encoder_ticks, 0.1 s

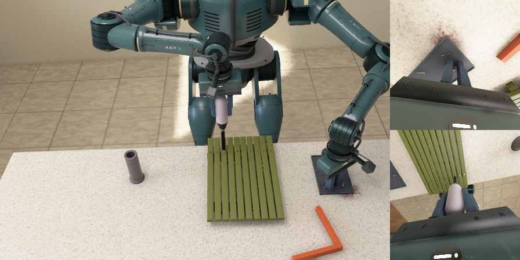R joints 104 23 -96 103 102 -87 78, 412 -39 207, 0 0 -100, 3 -100 0, 34. L joints 63 43 -72 80 71 -85 70, 522 272 15, 0 0 -100, 58 -82 0, 12. Torso joints 344. Base. Camera 1299 -4 986, -72 -9 -69, -5 100 -8
3232,2306,954,3218,3213,1063,2930,34,2760,2535,1231,2957,2852,1076,2845,12,344,0,0,2048

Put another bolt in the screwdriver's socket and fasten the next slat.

3232,2306,955,3218,3213,1063,2930,0,2759,2535,1230,2956,2851,1077,2840,0,344,0,0,2048
